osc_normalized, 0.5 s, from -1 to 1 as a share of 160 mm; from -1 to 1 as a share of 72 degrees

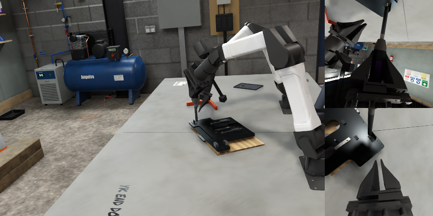R 470 -114 63, 28 53 -80, 95 -3 31, 11. L 470 -30 159, 62 -49 -61, 62 79 -1, 30. Camera 276 1222 540, 25 -91 -32, -97 -23 -10

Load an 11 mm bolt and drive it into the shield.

[-0.002, 0.001, -0.003, 0.000, 0.000, 0.000, 0.71, 0.010, -0.008, -0.008, 0.000, 0.000, 0.000, 0.47]
